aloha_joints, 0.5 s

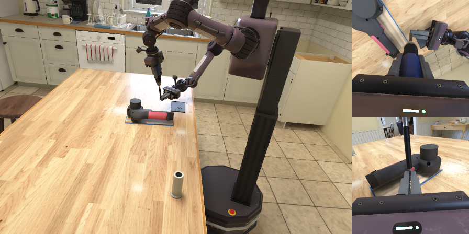R joints 58 26 -122 71 37 25 -109, 499 63 92, 25 96 -13, 97 -26 0, 2. L joints 113 28 -123 87 -63 38 -42, 511 118 260, -19 -24 -95, -18 -95 27, 32. Torso joints 779. Base. Camera -25 1327 725, 28 -83 -48, -93 -36 9
[1.973, 0.497, -2.142, 1.521, -1.094, 0.655, -0.731, 0.29, 1.015, 0.457, -2.129, 1.236, 0.644, 0.444, -1.903, 0.02, 0.779, 0.000, 0.000, 0.000]

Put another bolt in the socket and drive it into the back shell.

[1.971, 0.499, -2.136, 1.533, -1.091, 0.646, -0.719, 0.00, 1.015, 0.457, -2.127, 1.239, 0.647, 0.444, -1.903, 0.00, 0.779, 0.000, 0.000, 0.000]
